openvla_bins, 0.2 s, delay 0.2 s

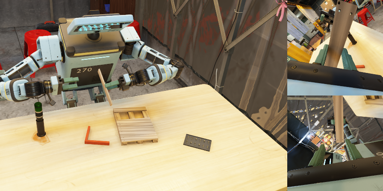R -345 -65 1593, 90 -16 40, -28 47 84, 56. L -195 -45 1664, -91 28 -32, -23 31 92, 38. Base. Camera 1150, 9 -84 -54

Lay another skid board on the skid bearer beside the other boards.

128 128 128 128 128 128 129 118 127 118 117 125 131 65 128 128 128
